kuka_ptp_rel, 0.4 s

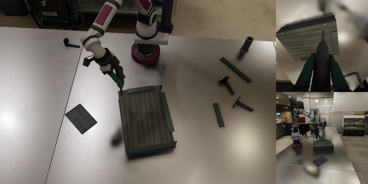R joints 26 24 88 -7 95 -147, 380 -86 254, 1 40 -91, -100 7 2, 32. Camera 981 36 1108, -54 -5 -84, -8 100 0

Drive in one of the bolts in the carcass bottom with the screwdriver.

PTP_REL {A1 2.12, A2 -0.12, A3 2.95, A4 2.15, A5 -3.06, A6 -2.19}
GRIP(0.0)
